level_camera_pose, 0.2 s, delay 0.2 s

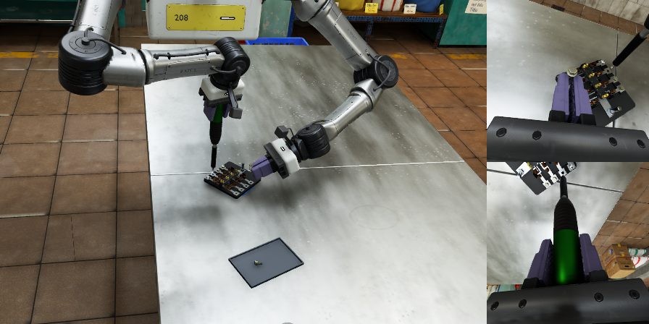R -12 655 1131, -14 96 23, -85 0 -52, 31. L 104 792 1072, -85 40 -33, -36 0 93, 4. Base. Camera 867, 5 58 81, 100 -9 0
R497664533486596523415500448031 L526698518415540467464500593004 B500500500

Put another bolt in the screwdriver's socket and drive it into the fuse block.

R497664532486596523415500448000 L525698521413537466463500593000
